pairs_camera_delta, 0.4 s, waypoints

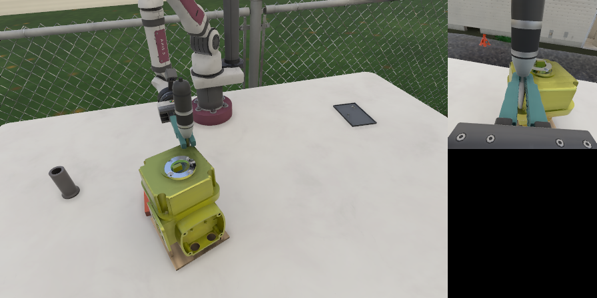R -82 -17 566, 36 71 -61, -93 25 -26, 10. Camera 561, -4 -76 -65

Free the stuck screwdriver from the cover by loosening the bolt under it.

position x=+1 y=+0 z=+0 rotation rx=-0.3 ry=-8.1 rz=-8.0 grip=-10
